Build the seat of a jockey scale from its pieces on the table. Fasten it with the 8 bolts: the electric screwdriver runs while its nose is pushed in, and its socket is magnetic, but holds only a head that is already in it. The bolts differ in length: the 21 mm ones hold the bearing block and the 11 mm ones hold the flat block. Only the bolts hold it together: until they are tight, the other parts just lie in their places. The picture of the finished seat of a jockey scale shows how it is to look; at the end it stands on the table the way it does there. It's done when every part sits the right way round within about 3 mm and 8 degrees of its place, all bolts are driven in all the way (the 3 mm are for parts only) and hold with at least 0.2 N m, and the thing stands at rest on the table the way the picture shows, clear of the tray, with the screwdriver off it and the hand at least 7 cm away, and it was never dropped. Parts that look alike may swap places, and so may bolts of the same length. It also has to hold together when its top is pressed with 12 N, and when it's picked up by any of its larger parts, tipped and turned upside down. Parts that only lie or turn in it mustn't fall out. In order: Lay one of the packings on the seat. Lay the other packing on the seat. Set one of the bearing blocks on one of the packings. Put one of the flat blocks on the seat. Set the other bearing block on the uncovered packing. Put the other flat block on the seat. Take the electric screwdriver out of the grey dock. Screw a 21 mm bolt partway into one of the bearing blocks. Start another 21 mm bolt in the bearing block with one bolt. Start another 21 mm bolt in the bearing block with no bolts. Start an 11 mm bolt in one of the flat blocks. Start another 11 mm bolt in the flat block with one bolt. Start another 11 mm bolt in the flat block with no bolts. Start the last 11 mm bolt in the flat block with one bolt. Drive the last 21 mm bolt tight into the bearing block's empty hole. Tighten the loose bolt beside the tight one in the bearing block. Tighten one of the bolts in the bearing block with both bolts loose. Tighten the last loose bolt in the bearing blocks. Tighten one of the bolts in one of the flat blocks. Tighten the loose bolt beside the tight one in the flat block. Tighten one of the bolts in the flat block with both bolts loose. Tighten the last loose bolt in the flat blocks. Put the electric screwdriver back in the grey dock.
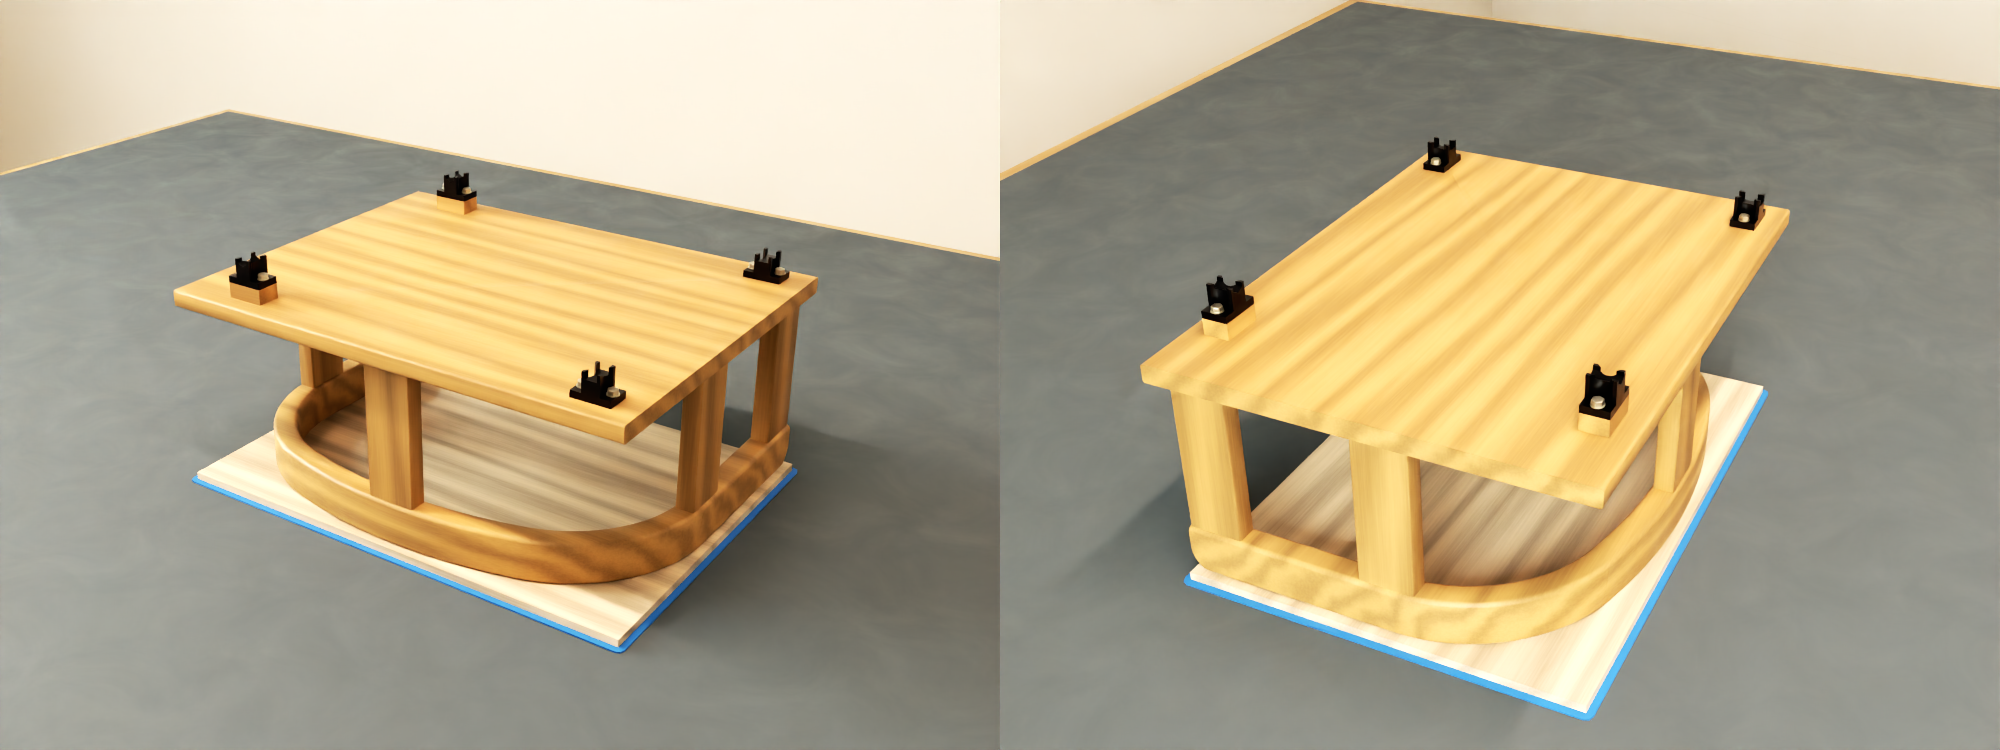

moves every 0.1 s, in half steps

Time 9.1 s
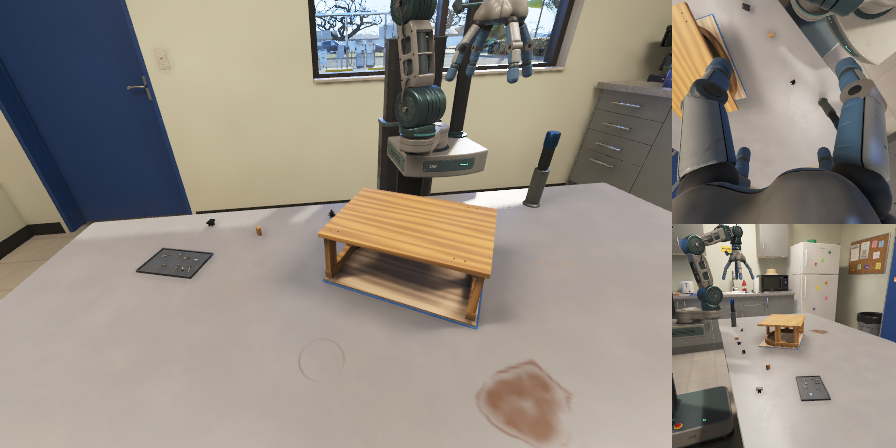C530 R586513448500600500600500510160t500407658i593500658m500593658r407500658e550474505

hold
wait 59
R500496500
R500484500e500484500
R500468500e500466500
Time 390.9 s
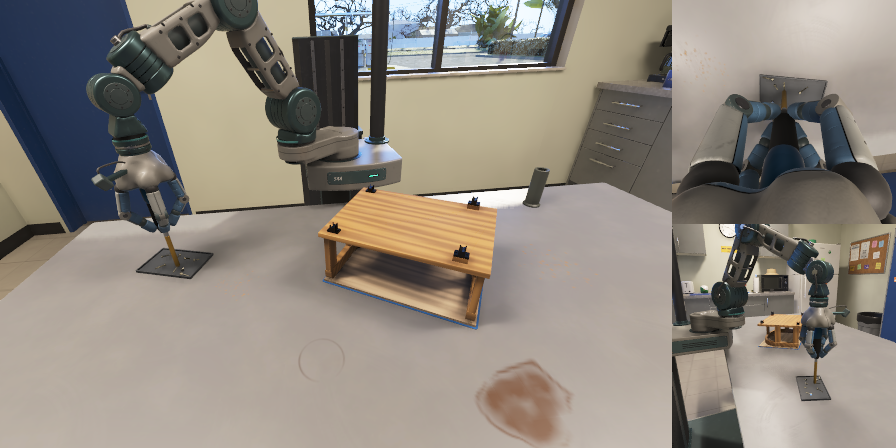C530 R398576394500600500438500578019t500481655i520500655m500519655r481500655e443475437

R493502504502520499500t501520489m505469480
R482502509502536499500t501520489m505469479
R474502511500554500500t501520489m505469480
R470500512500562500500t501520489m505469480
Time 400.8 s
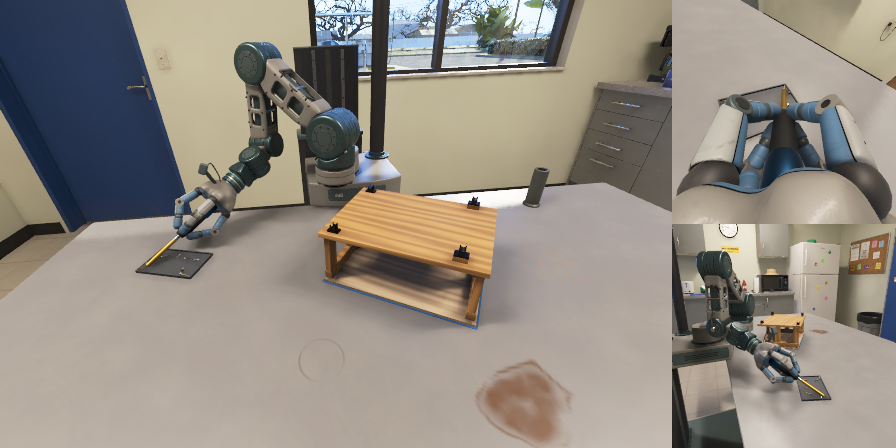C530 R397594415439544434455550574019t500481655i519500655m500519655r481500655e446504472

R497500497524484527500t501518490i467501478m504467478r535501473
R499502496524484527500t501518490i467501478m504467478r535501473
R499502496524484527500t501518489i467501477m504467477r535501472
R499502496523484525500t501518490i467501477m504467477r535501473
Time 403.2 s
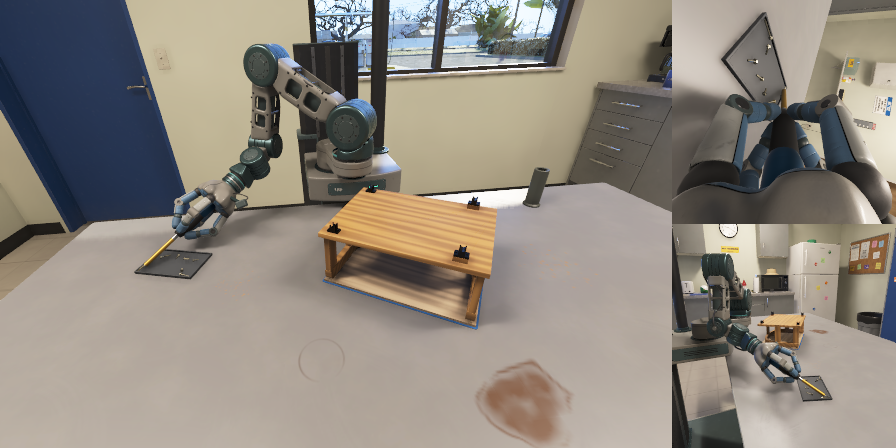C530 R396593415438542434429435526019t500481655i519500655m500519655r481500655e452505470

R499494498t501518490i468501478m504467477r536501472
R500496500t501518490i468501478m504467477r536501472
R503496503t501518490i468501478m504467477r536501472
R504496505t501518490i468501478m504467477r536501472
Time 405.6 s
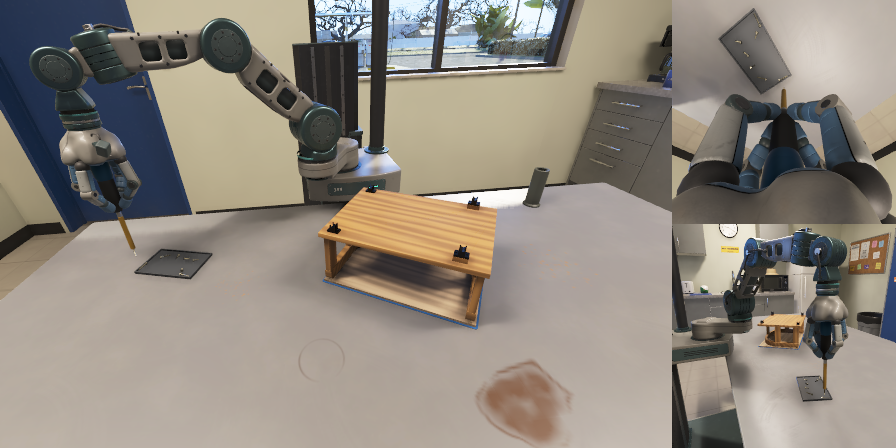C530 R372566399499600499400498495019t500481655i519500655m500519655r481500655e439495433

R494496491507500494500t501518490i468502478m503467476r536502471
R499496496t501518490i468502478m503467476r536502471
Rt501518490i468502478m503467476r536502471
Rt501518490i468502478m503467476r536502471
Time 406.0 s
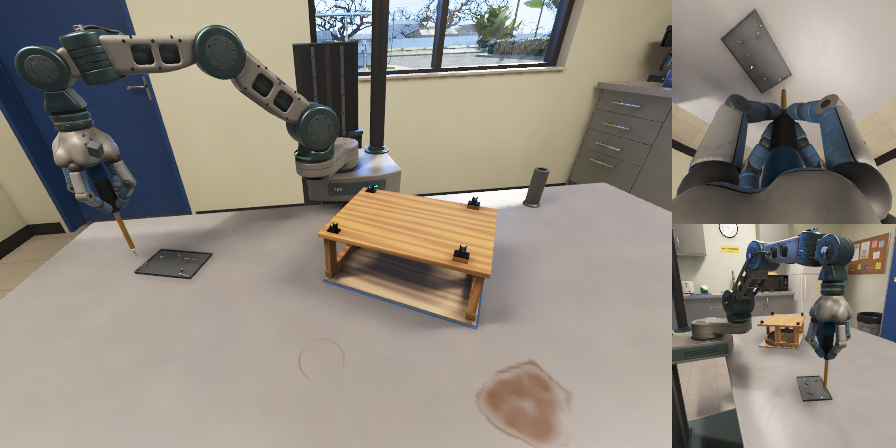C530 R371565398500600500400500495019t500481655i519500655m500519655r481500655e435497431

Rt501518490i468502478m503467476r536502471
Rt501518490i468502478m503467476r536502471
Rt501518490i468502478m503467476r536502471
Rt501518490i468502478m503467476r536502471
Rt501518490i468502478m503467476r536502471
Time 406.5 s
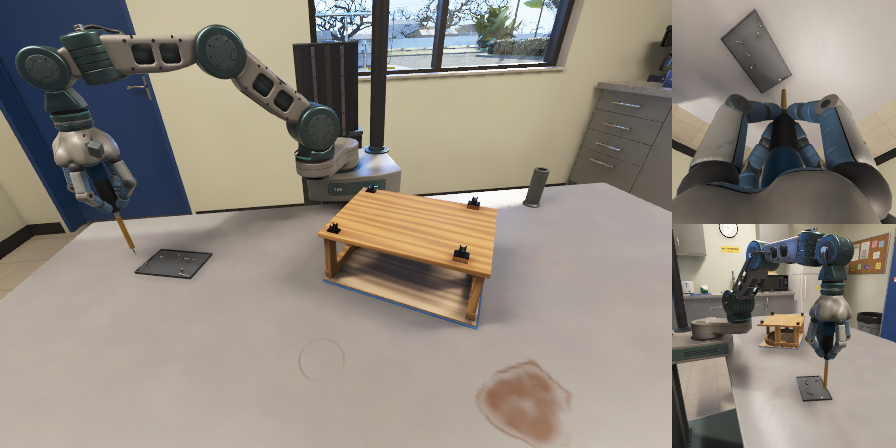C530 R372565398500600500400500495019t500481655i519500655m500519655r481500655e435497431

Ri468502478m503467476r536502471
Ri468502478m503467476r536502471
Ri468502478m503467476r536502471
Ri468502478m503467476r536502471
Ri468502478m503467476r536502471
Ri468502478m503467476r536502471
Ri468502478m503467476r536502471
Ri468502478m503467476r536502471
Ri468502478m503467476r536502471
Ri468502478m503467476r536502471
Ri468502478m503467476r536502471
Ri468502478m503467476r536502471
Rt501517491i468502479m503467476r536502472
Rt501517491i468502479m503466476r536502472
Rt501517491i468502478m503466476r536502471
Ri468502478m503466476r536502471
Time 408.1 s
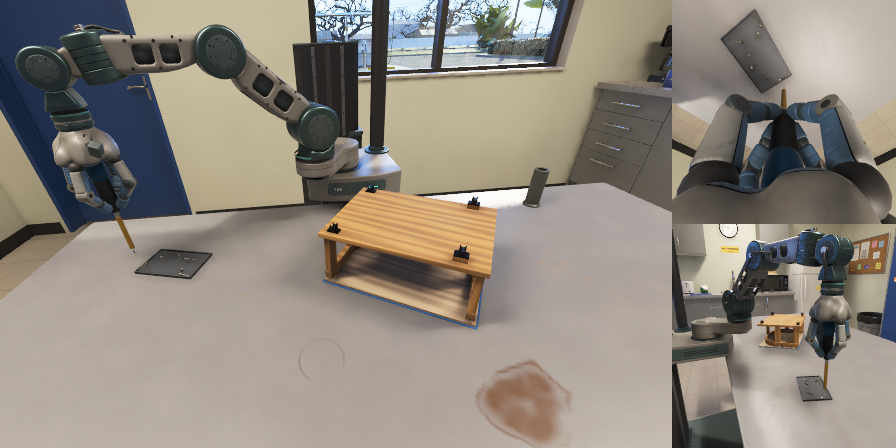C530 R371565398500600500400500495019t500481655i519500655m500519655r481500655e435497431

Ri468502478m503467476r536502471
Rt501517491i468502479m503467476r536502472
Rt501517491i468502479m503467476r536502472
Rt501517491i468502479m503466476r536502472
Rt501517491i468502478m503466476r536502471
Rt501517491i468502478m503466476r536502471
Rt501517491i468502479m503466476r536502472
Rt501517491i468502479m503466476r536502472
Rt501517491i468502479m503466476r536502472
Rt501517491i468502478m503466476r536502471
Rt501517491i468502478m503466476r536502471
Rt501517491i468502478m503466476r536502471
Rt501517491i468502479m503466476r536502472
Rt501517491i468502479m503466476r536502472
R502498501500498500500t501517491i468502479m503466476r536502472
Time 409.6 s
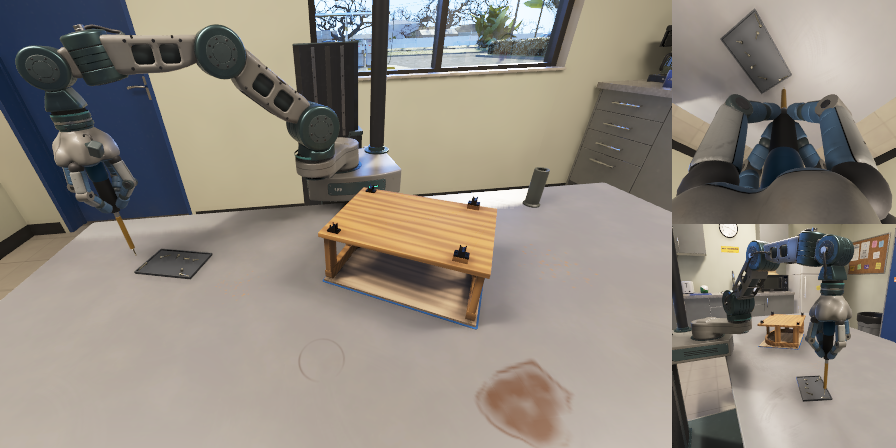C530 R372565398500600500400500494019t500481655i519500655m500519655r481500655e435497431

R506500500500492500500t501517491i468502478m503466476r536502471
R521504501500476500500t501517491i468502478m503466476r536502471
R536508503500458500500t501517491i469502479m503466476r536502471
R551512503500440500500t501517491i469502479m503466476r536502471
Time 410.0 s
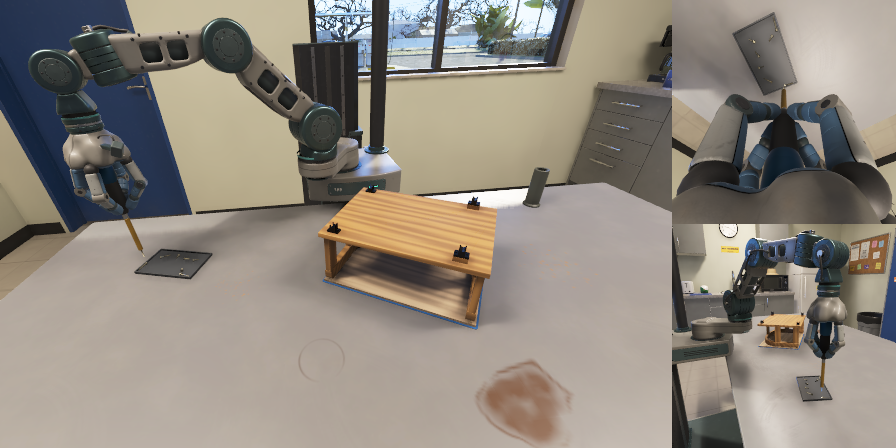C530 R377567398500600500404500471019t500481655i519500655m500519655r481500655e439495431

R559514505500428500500t501517491i469502479m503466476r536502471
R564516505500422500500t501517491i469502479m503466476r536502471e556476508
R564516505500422500500t501517491i469502479m503466476r536502471
R553516504500436500500t501517491i469502479m503466476r536502471
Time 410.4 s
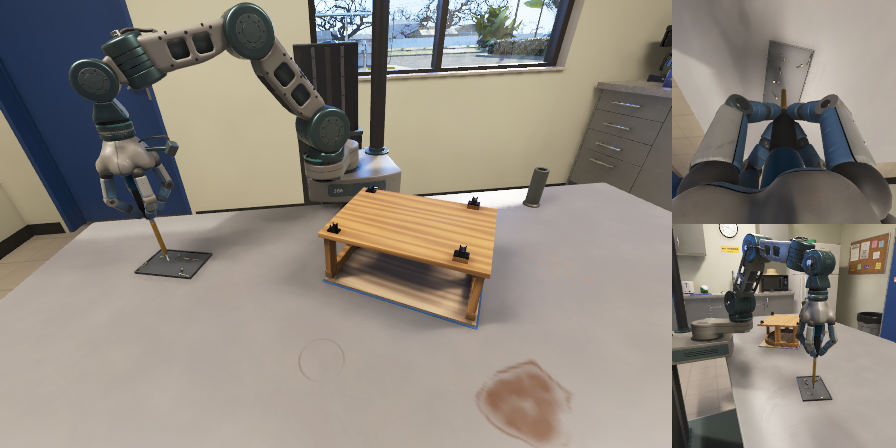C530 R390571399500600500435499424019t500481655i519500655m500519655r481500655e451489433

R536514503500454500500t501517491i469502479m503466476r536502471
R521510502502474499500t501517491i469502479m503466476r536502471
R511506501502490499500t501517491i469502479m503466476r536502471
Rt501517491i469502479m503466476r536502471
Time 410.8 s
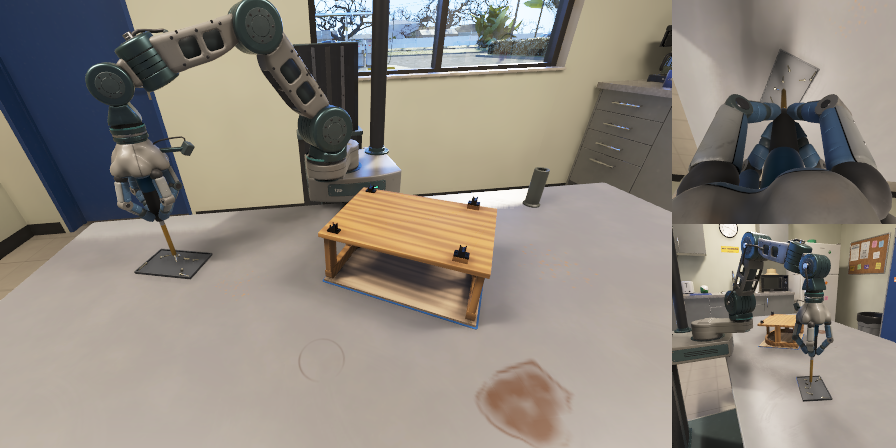C530 R394573399499600500449499414019t500481655i519500655m500519655r481500655e455487433

Ri469502479m503466476r536502471
Ri469502479m503466476r536502471
Ri469502479m503466476r536502471
Ri469502479m503466476r536502471
R500506500i469502479m502466476r536502471
Ri469502479m502466476r536502471
Ri469502479m502466476r536502471
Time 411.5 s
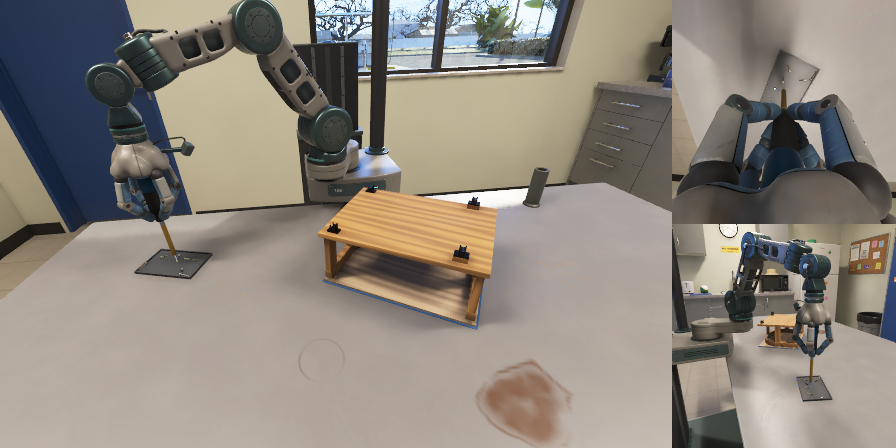C530 R394573399499600500449499414019t500481655i519500655m500519655r481500655e455487433

Ri469502479m502466476r536502471
Ri469503479m502466476r536502471
Ri469503479m502466476r536502471
Ri469503479m502466476r536502471
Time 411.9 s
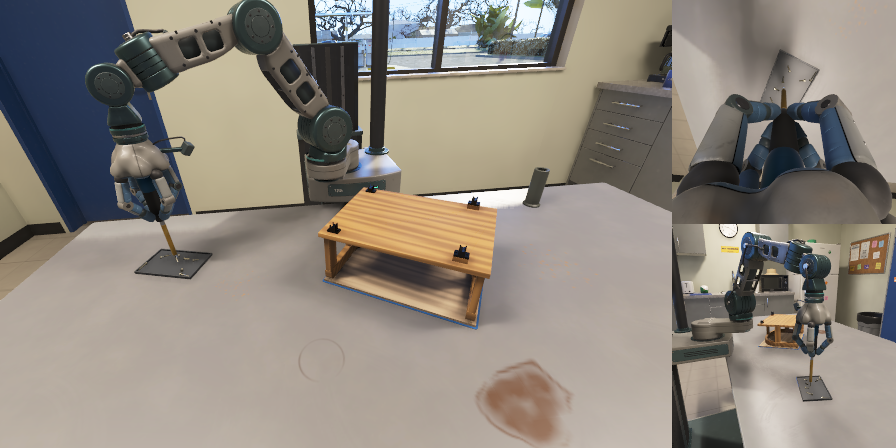C530 R394573399499600500449499414019t500481655i519500655m500519655r481500655e455487433

Ri469503479m502466476r536502471
Ri469503479m502466476r536502471
Ri469503479m502466476r536502471
Ri469503479m502466476r536502471
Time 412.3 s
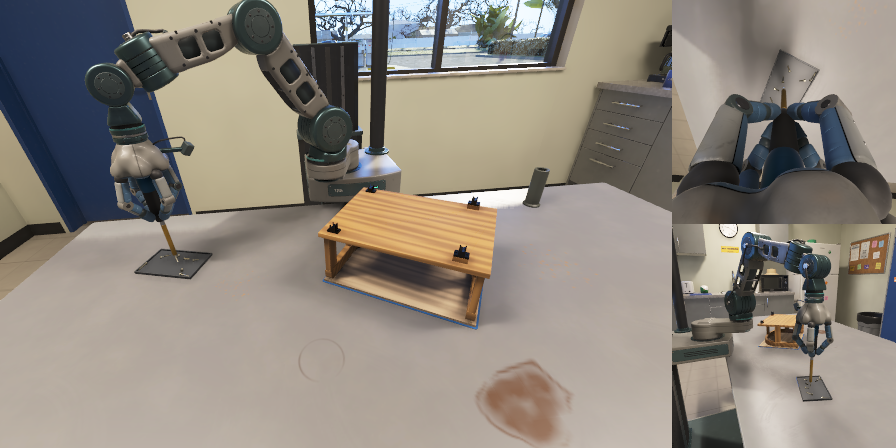C530 R394573399499600500449499414019t500481655i519500655m500519655r481500655e455487433

Ri469503479m502466476r536502471
Ri469503479m502466476r536502471
Ri469503479m502466476r536502471
Ri469503479m502466476r536502471
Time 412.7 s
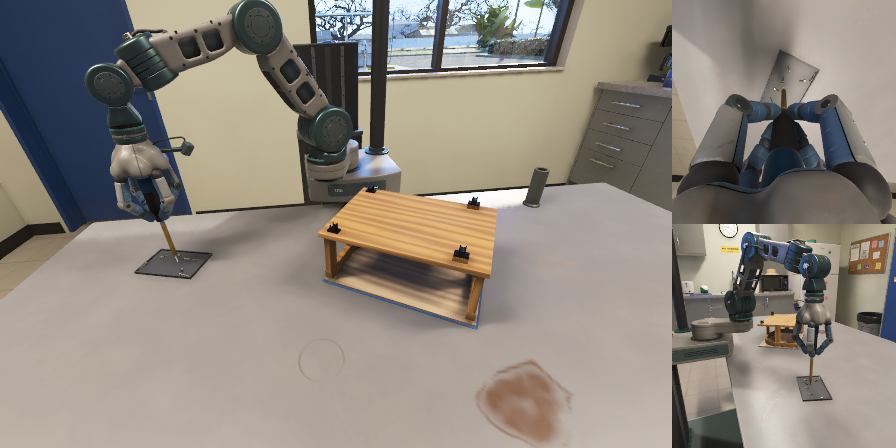C530 R394573399499600500449499414019t500481655i519500655m500519655r481500655e455487433

Ri469503479m502466475r536502471
Ri469503479m502466475r536502471
Ri469503479m502466475r536502471
Ri469503479m502466476r536502471
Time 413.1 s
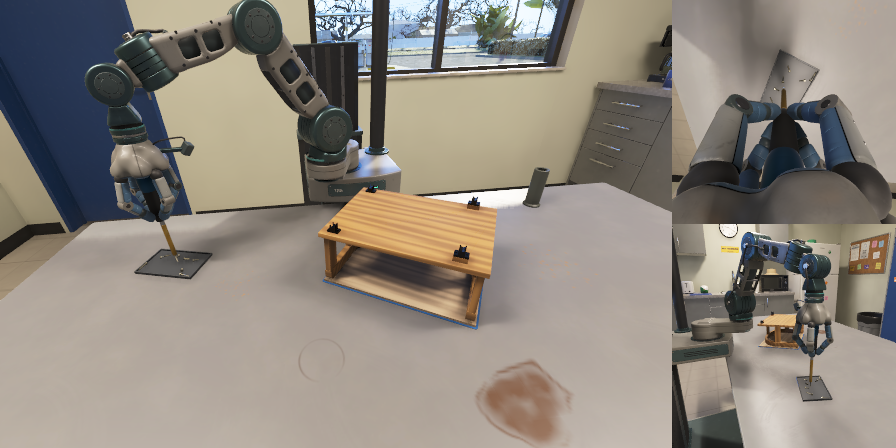C530 R394573399499600500449499414019t500481655i519500655m500519655r481500655e455487433

Ri469503479m502466475r536502471
Ri469503479m502466475r536502471
Ri469503479m502466475r536502471
Ri469503479m502466475r536502471
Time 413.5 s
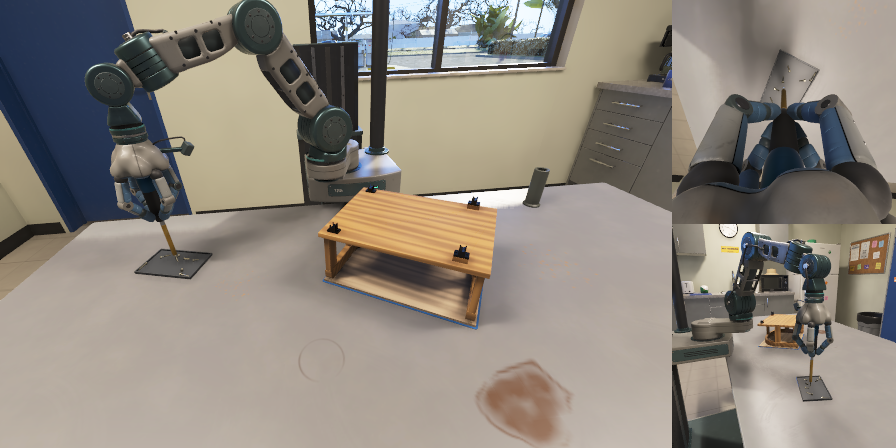C530 R394573399499600500449499414019t500481655i519500655m500519655r481500655e455487433

Ri469503479m502466475r536502471
Ri469503479m502466475r536502471
Ri469503479m502466475r536502471
Ri469503479m502466475r536502471
Ri469503479m502466475r536502471
R504506501i469503479m502466475r536502471
R509506504i469503479m502466475r536502471
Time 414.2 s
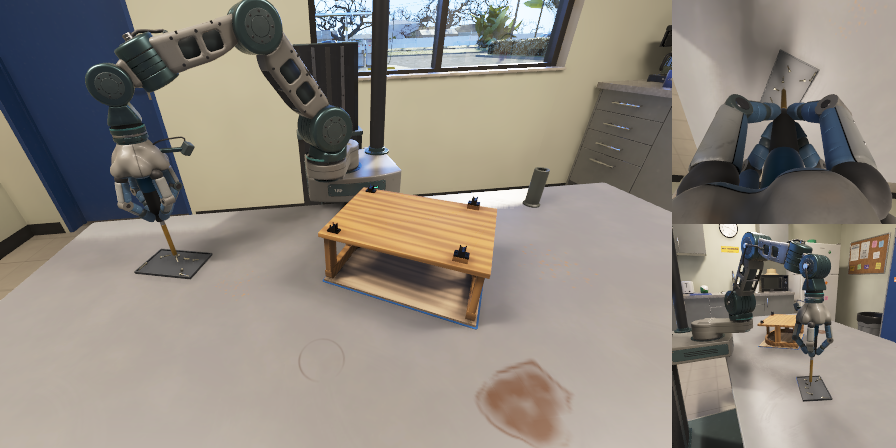C530 R394573399499600500449499414019t500481655i519500655m500519655r481500655e455487433

R516510506i469503479m502466475r537502471
R523514508i469503479m502466475r537502471
R518514505i469503479m502466475r537502471
R509516504i469503479m502466475r536502471
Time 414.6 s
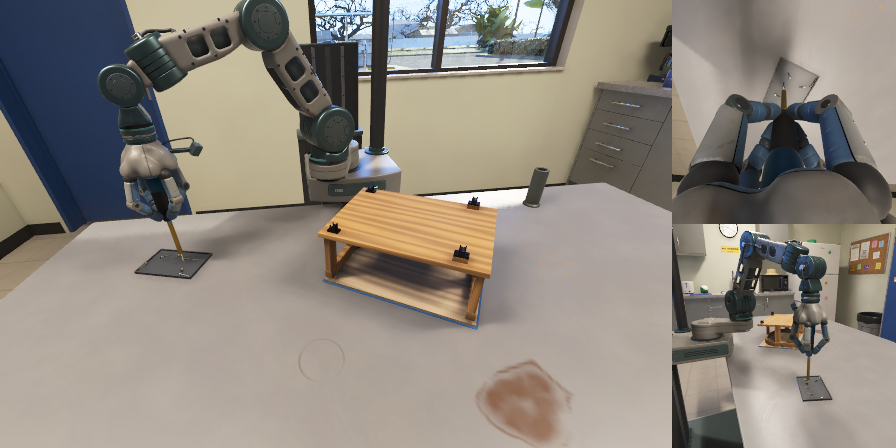C530 R398573401498600499449499414018t500481655i519500655m500519655r481500655e458485434

Ri469503479m502466475r536502471
Ri469503479m502466475r536502471
Rt500521487i468500477m500467477r533500477
hold
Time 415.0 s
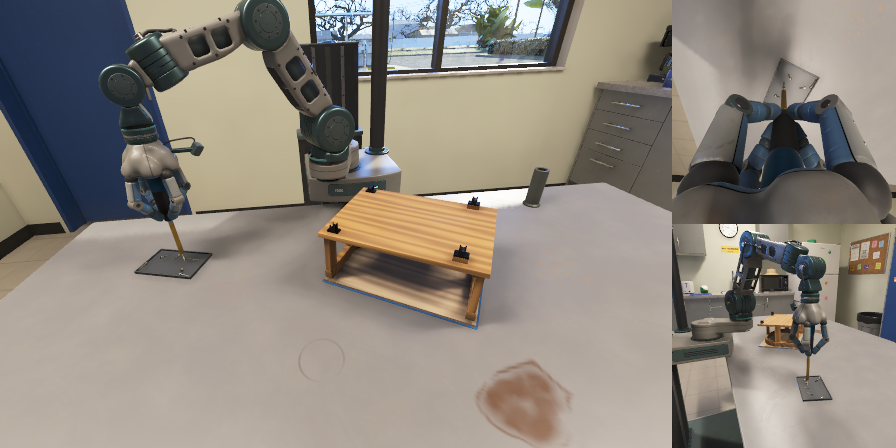C530 R398573401498600500449499414018t500481655i519500655m500519655r481500655e458485434

hold
hold
R500510500
R500508500
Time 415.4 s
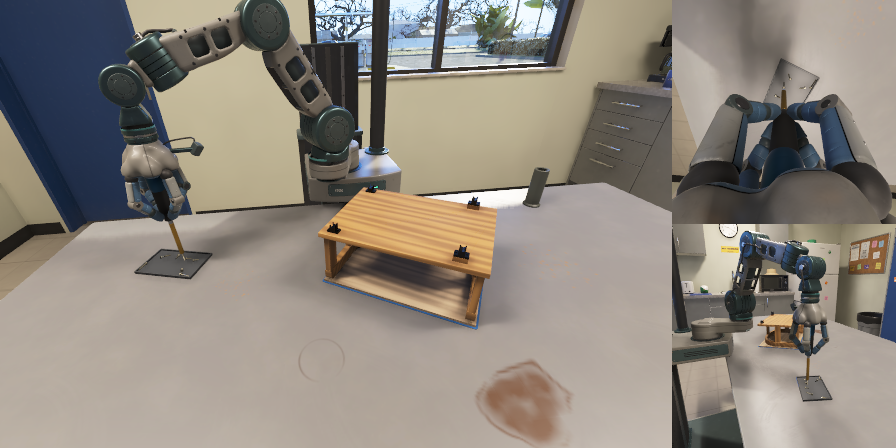C530 R398573401499600500449499414018t500481655i519500655m500519655r481500655e458485434

R500506500
R502504499
hold
R500506500
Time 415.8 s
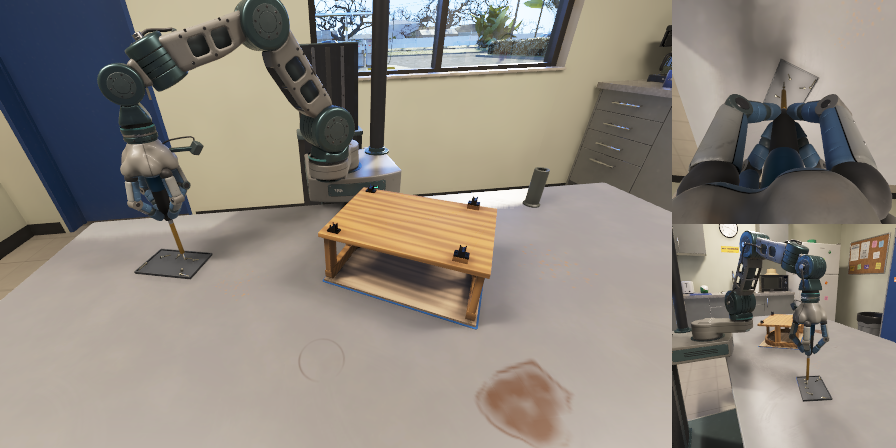C530 R398573401499600500449499414018t500481655i519500655m500519655r481500655e459485434

R500504500
hold
hold
hold
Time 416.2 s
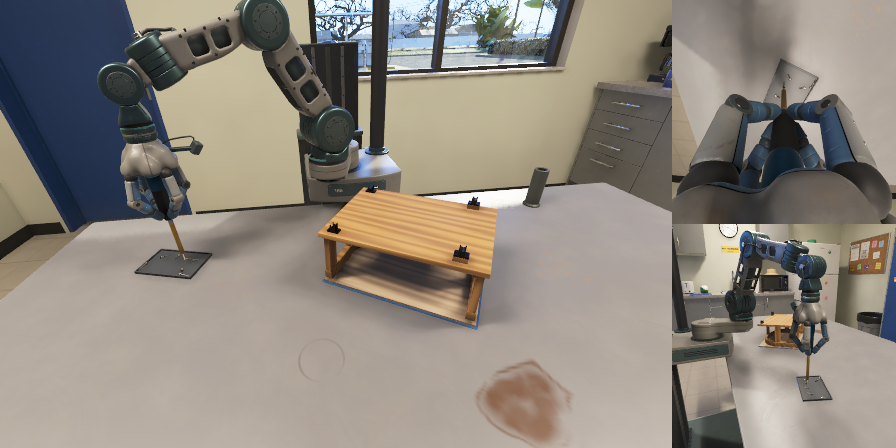C530 R398573401499600500449499414018t500481655i519500655m500519655r481500655e459485434

R500504500
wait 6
R500504500
Ri468500478
hold
hold
hold
hold
R500502500
hold
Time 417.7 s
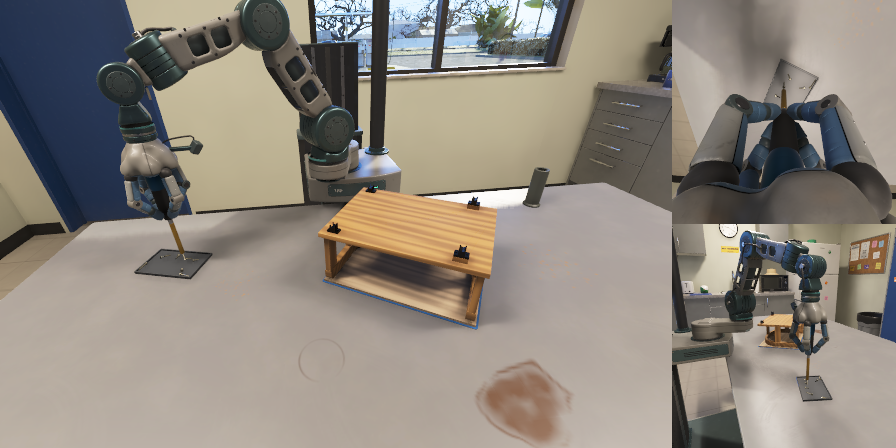C530 R398572401499600500449499414018t500481655i519500655m500519655r481500655e459485434

R500504500
hold
Rt500520488
R500506500e488492508
R500510500
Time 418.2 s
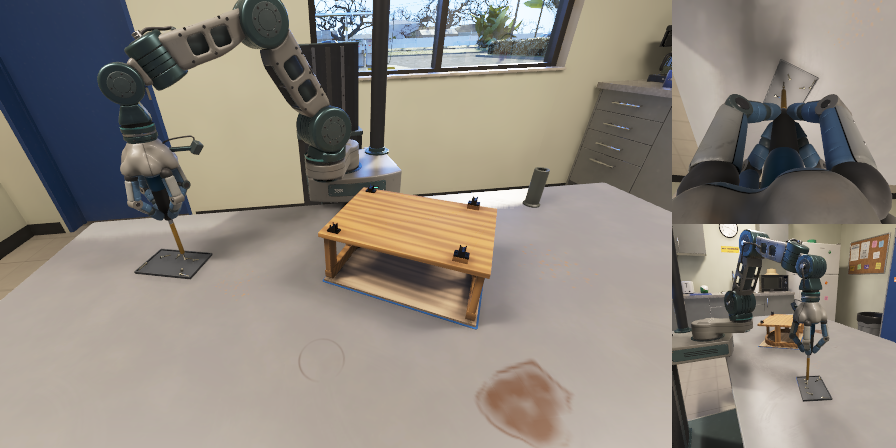C530 R398573401499600500449499414018t500481655i519500655m500519655r481500655e458484435

R500512500
hold
hold
hold
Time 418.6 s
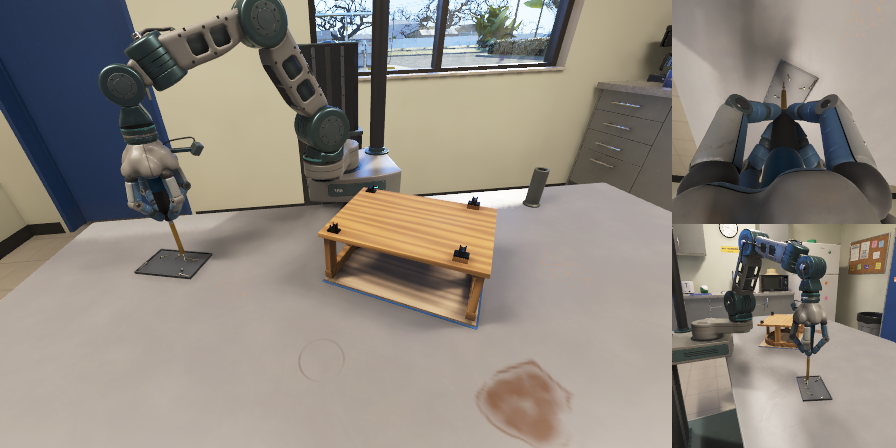C530 R398573401499600500449499414018t500481655i519500655m500519655r481500655e457484435

Rr534500476
hold
hold
hold
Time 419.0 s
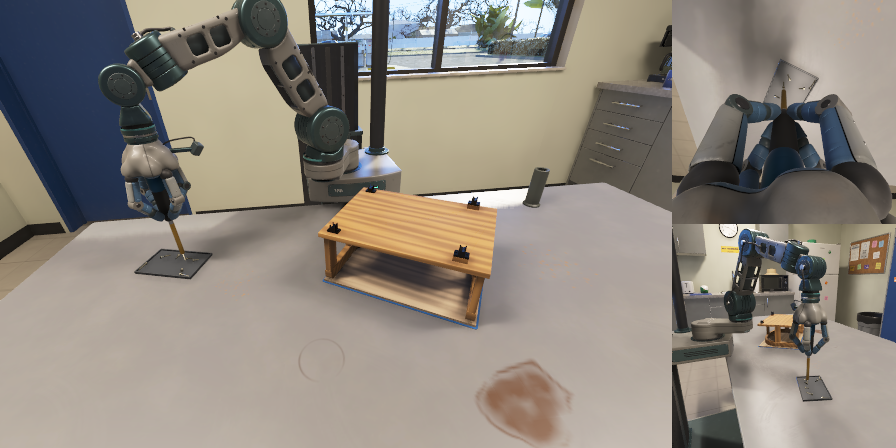C530 R399573401499600500449499414018t500481655i519500655m500519655r481500655e457484435

hold
hold
hold
hold
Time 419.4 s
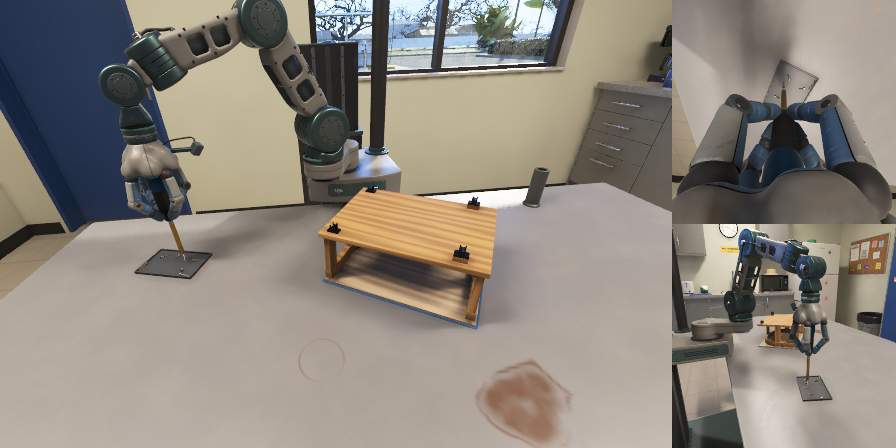C530 R399573401499600500449499414018t500481655i519500655m500519655r481500655e457484435

Rm500467476
hold
hold
hold
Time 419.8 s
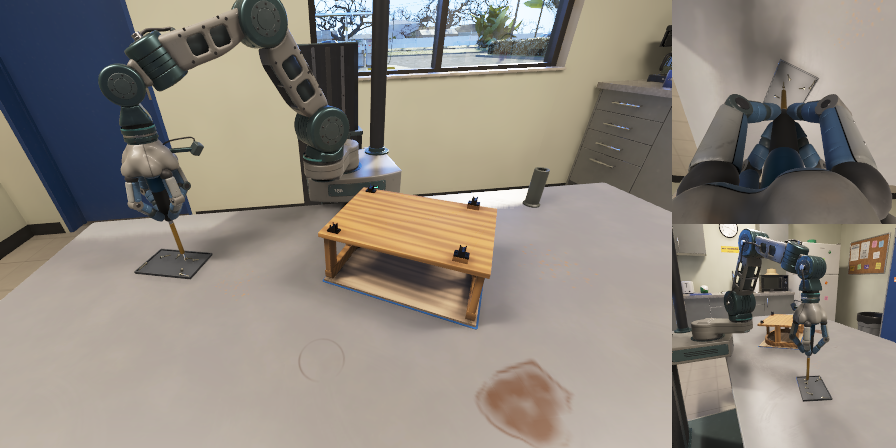C530 R399573401499600500449499414018t500481655i519500655m500519655r481500655e457484435

hold
R501506496499506498500
R502506483499520498500
R502506460501542498500
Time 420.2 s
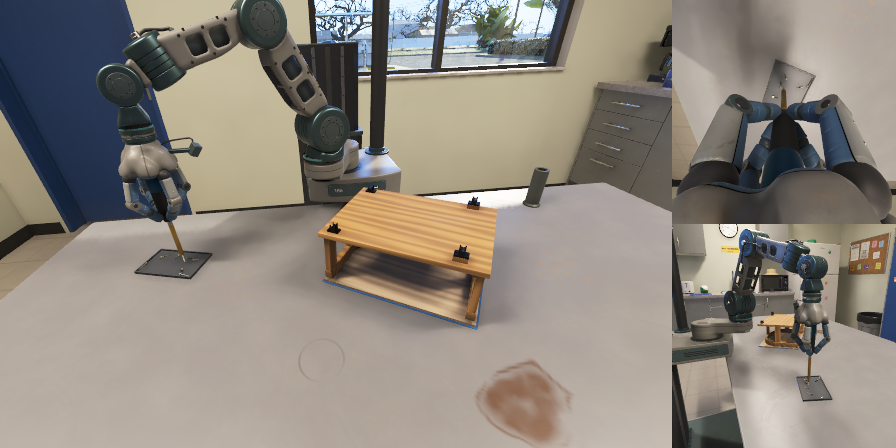C530 R399573398500600500440499420018t500481655i519500655m500519655r481500655e457484435

R503506441501558498500
R504508439499560498500
R505508451499550498500
R505510472498530499500i468501478
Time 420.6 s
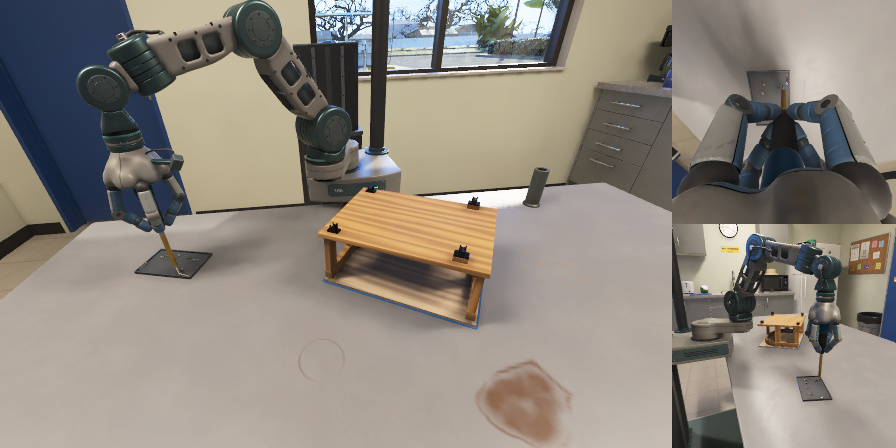C530 R399573387501600501415501447018t500481655i519500655m500519655r481500655e455488429

R501510487498514501500i468501478
Ri468501478r534501476
Ri468501478r534501476
Ri468501478r534501476
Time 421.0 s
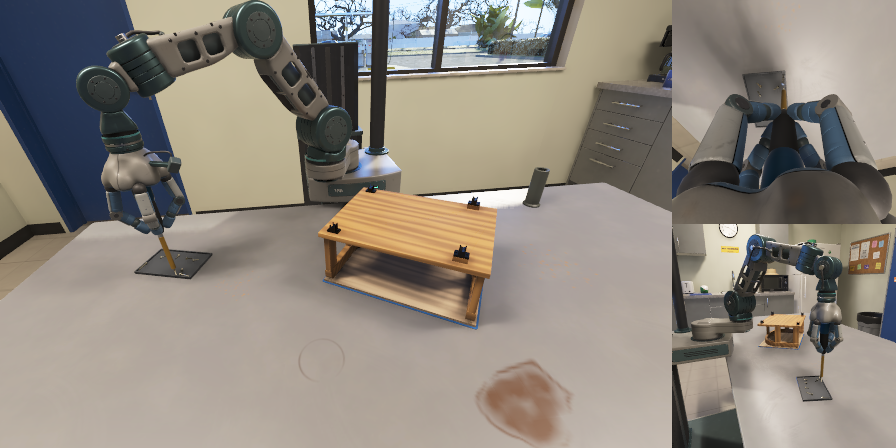C530 R399573386500600500413500450018t500481655i519500655m500519655r481500655e455489428

Ri468501478r534501476
Ri468501478r534501476
Ri468501478r534501476
Ri468501478r534501476
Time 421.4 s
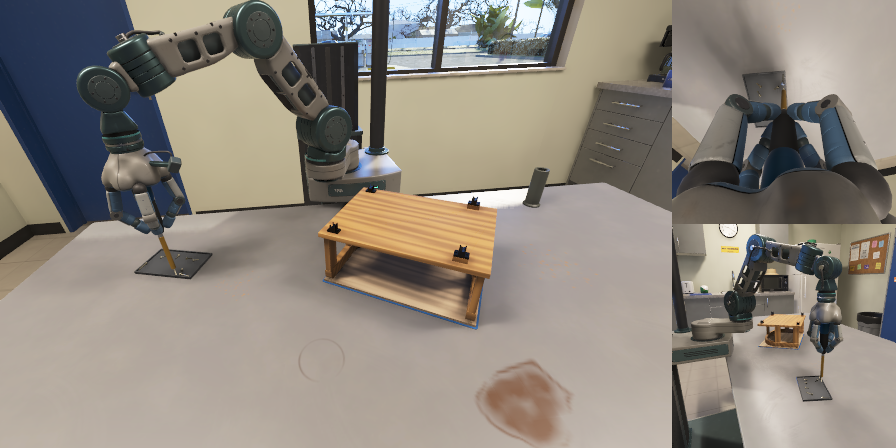C530 R399573386500600499413500450018t500481655i519500655m500519655r481500655e455489428

Ri468501478r534501476
Ri468501478r534501476
Ri468501478r534501476
Ri468501478r534501476
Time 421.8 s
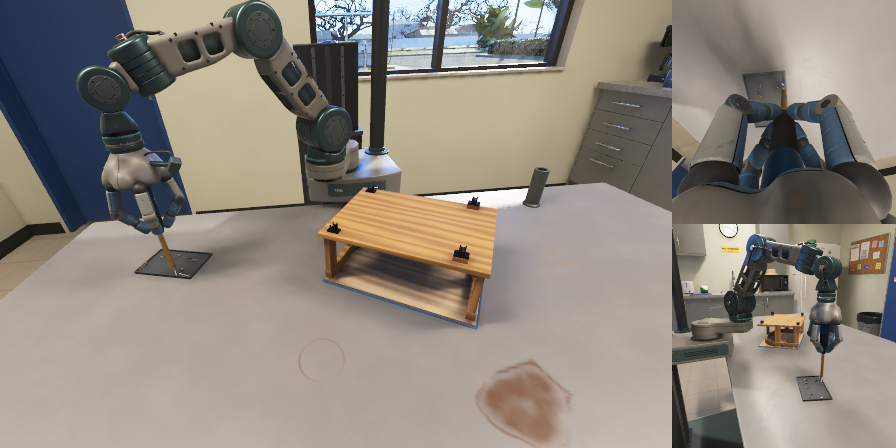C530 R399573386500600499413500450018t500481655i519500655m500519655r481500655e455489428

Ri468501478r534501476
Ri468501478
Ri468501478r534501475
Ri468501478r534501475
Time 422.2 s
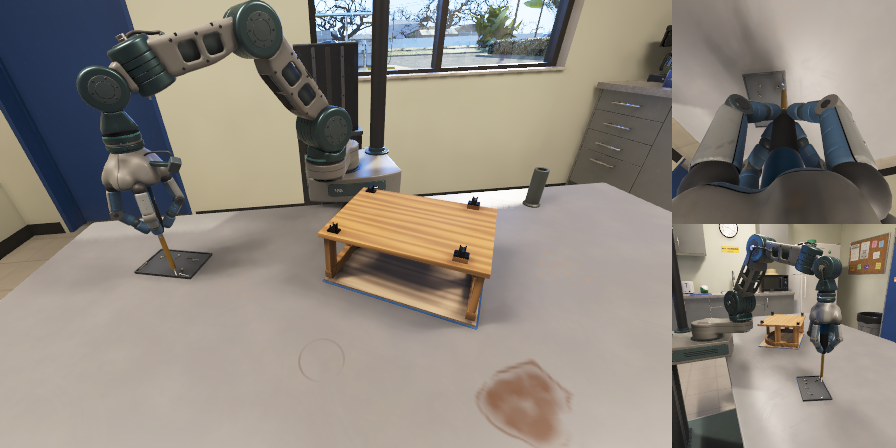C530 R399573386500600499413500450018t500481655i519500655m500519655r481500655e455489428

Ri468501478r534501475
Ri468501478r534501475
Ri468501478r534501475
Ri468501478r534501475
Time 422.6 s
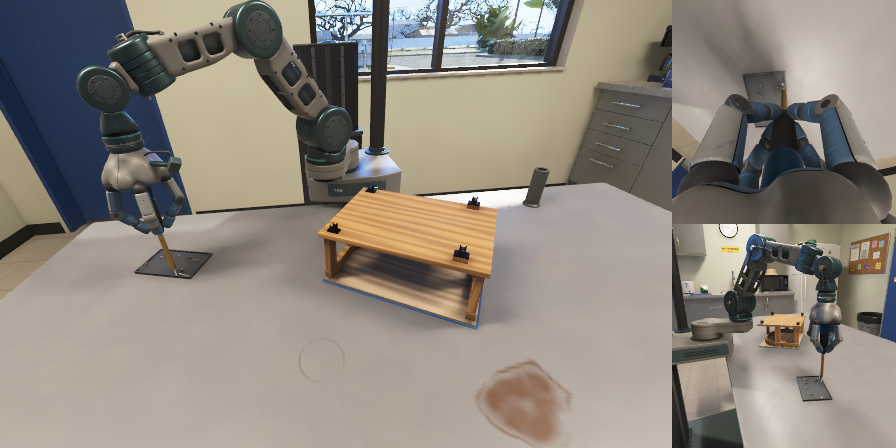C530 R399573386500600499413500450018t500481655i519500655m500519655r481500655e455489428

Ri468501478r534501475
Ri468501478r534501475
Ri468501478r534501475
Ri468501478m499467476r534501475
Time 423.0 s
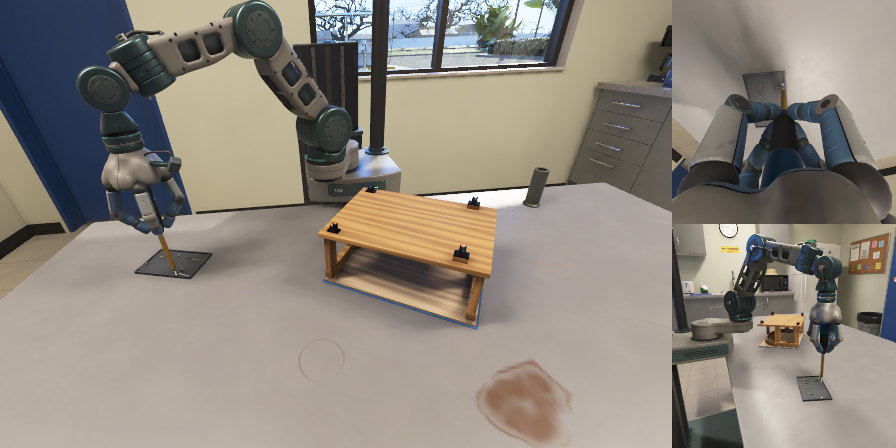C530 R399573386500600499413500450018t500481655i519500655m500519655r481500655e455489428

Ri468501478m499467476r534501475
Ri468501478m499467476r534501475
Ri468501478m499467476r534501475
Ri468501478m499467476r534501475
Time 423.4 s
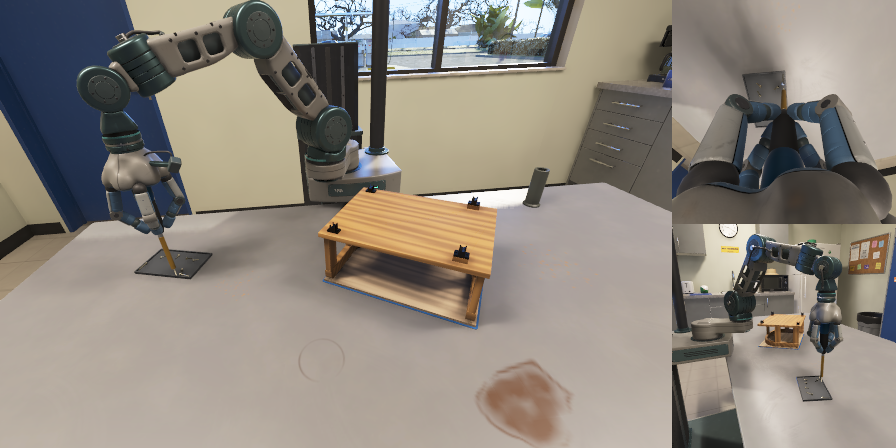C530 R399573386500600499413500450018t500481655i519500655m500519655r481500655e455489428

Ri468501478m499467476r534501475
Ri468501478m499467476r534501475
Ri468501478m499467476r534501475
Ri468501478m499467476r534501475
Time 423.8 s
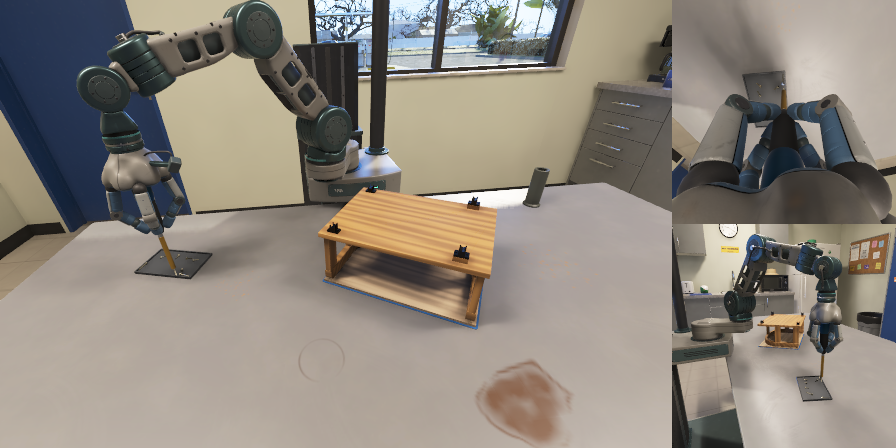C530 R399573386500600499413500450018t500481655i519500655m500519655r481500655e455489428

Ri468501478m499467476r534501475
Ri468501478m499467476r534501475
Rt500520489i468501478m499467476r534501475
Ri468501478m499467476r534501475
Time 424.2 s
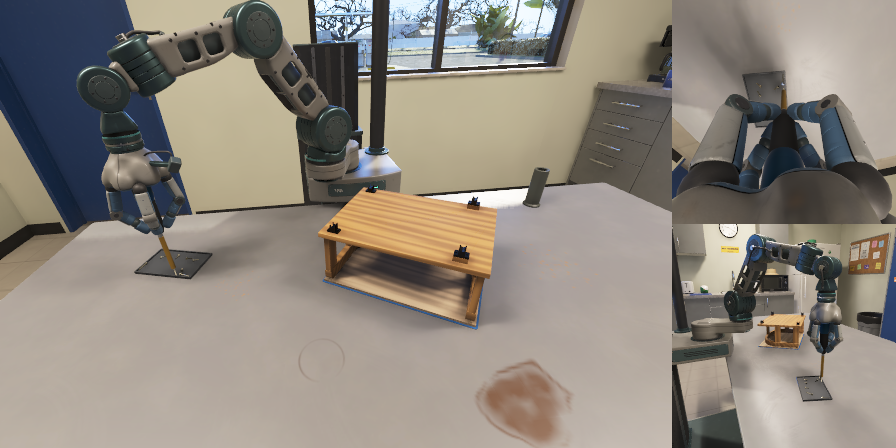C530 R399573386500600499413500450018t500481655i519500655m500519655r481500655e455489428

Ri468501478m499467476r534501475
R502510499i468501478m499467476r534501475
R506510498i468501478m499467476r534501475
R512512499i468501478m499467476r534501475
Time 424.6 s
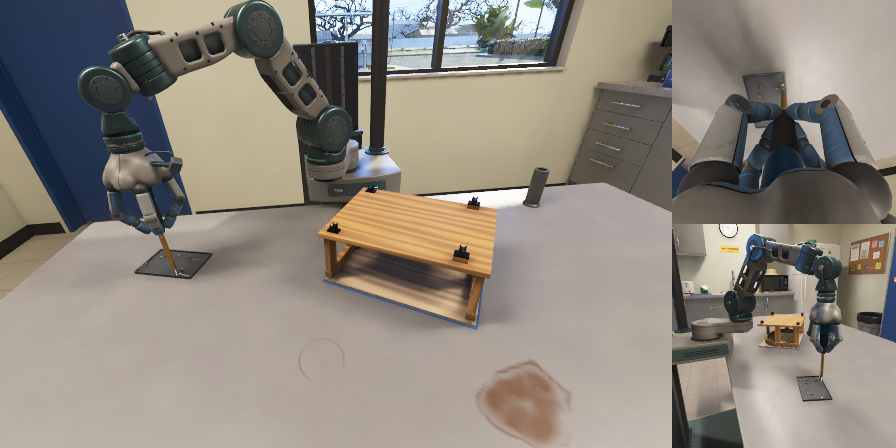C530 R400573386500600499413499450018t500481655i519500655m500519655r481500655e455489428

R516516498i468501478m499467476r534501475
R518520497i468501478m499467476r534501475
R512522497t500521487i468500477m500467477r533500477
R506524498
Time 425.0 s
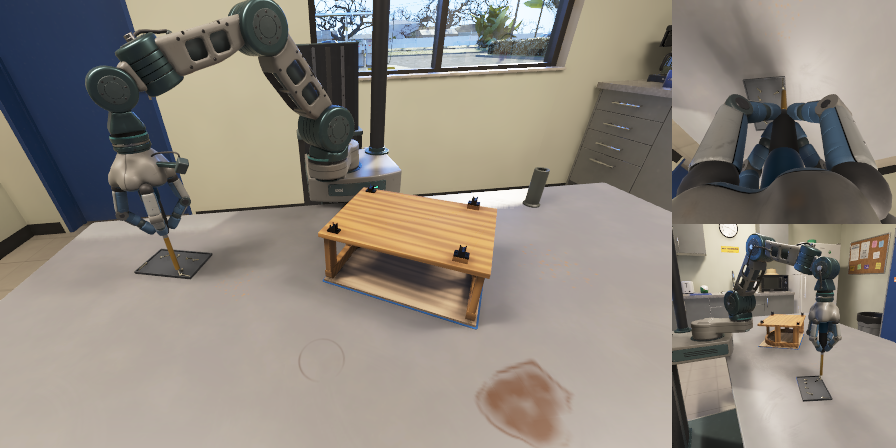C530 R403573386499600499414498450018t500481655i519500655m500519655r481500655e458488428

hold
hold
hold
hold
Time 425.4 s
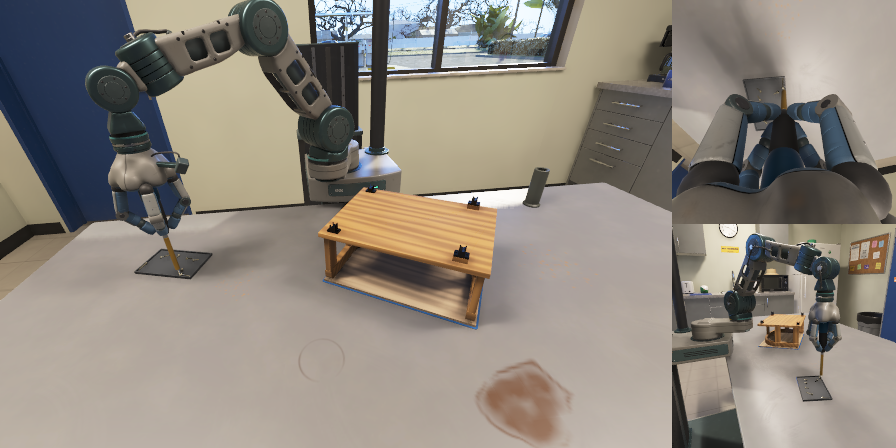C530 R403573386499600499414499450018t500481655i519500655m500519655r481500655e458488428

hold
R502518499
R502512499
R502508499
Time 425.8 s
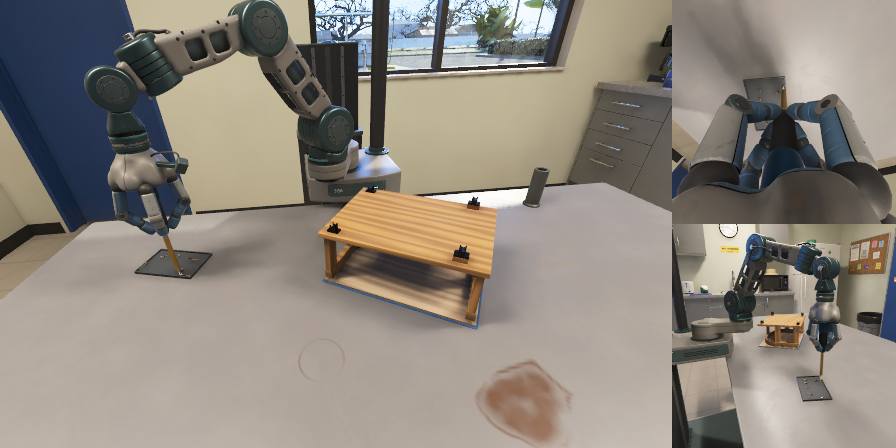C530 R403573386499600499413499450018t500481655i519500655m500519655r481500655e458488428

hold
R502506501
hold
hold
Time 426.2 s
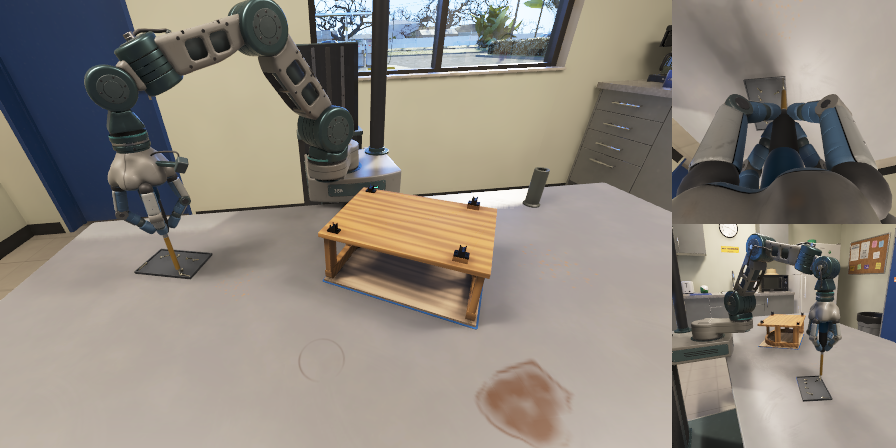C530 R403573386499600499413499450018t500481655i519500655m500519655r481500655e458488428

R502506499
hold
R502506499
hold
